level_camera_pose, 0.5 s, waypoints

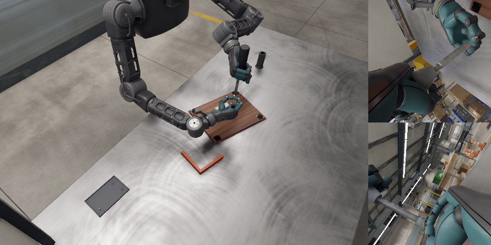R 221 781 810, 42 -24 87, 90 -2 -44, 0, tips 18 39 106, 20 52 107, 7 45 63, -11 43 55. L 272 642 768, 85 22 -47, 52 -32 79, 0, tips 37 -65 102, 19 -35 72, 6 -34 71, -9 -30 68. Base. Camera 962, 0 76 65, 100 0 0
R555695452542476587590498456000t500500500i500500500m500500500r500500500 L568660442585522453552468579000t500500500i500500500m500500500r500500500 B500500500

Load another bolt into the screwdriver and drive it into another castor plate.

R555695453t500504498i500496497m500499501 L564660437559523423579468551000t497493496i501491485m501490482r499488480
